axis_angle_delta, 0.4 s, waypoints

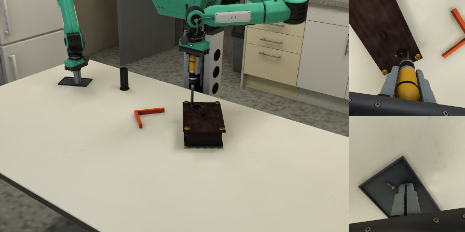R 475 -345 15, 0 0 -100, 100 6 0, 2. L 476 344 239, 1 0 -100, 0 -100 0, 30. Base. Camera 1821 1258 860, -71 -53 -45, -60 80 1

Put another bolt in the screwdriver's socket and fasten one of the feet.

right position: 0.0 0.0 0.2; rotation: 0.83 0.09 -0.55 0.1; gripper: 0.0
left position: 0.0 0.0 0.1; rotation: 0.33 -0.95 0.01 0.2; gripper: 2.0
base: 0.0 0.0 0.0
